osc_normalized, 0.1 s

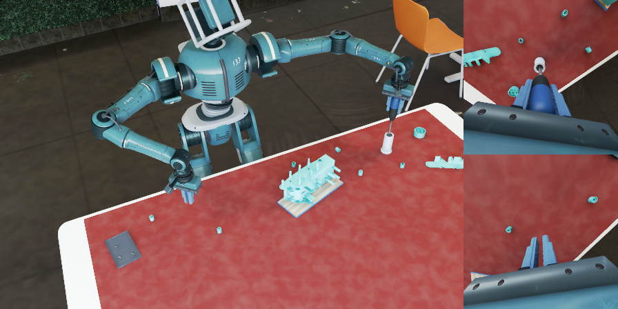R 410 -270 143, 0 0 -100, -69 -73 0, 10. L 366 653 232, 0 -1 -100, -80 -60 1, 35. Base. Camera 1618 -460 1454, -71 22 -67, 36 93 -7

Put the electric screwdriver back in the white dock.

[0.000, 0.000, 0.000, 0.000, 0.000, 0.000, 0.82, 0.003, -0.002, -0.038, 0.000, 0.000, 0.000, 1.00, 0.000, 0.000, 0.000]
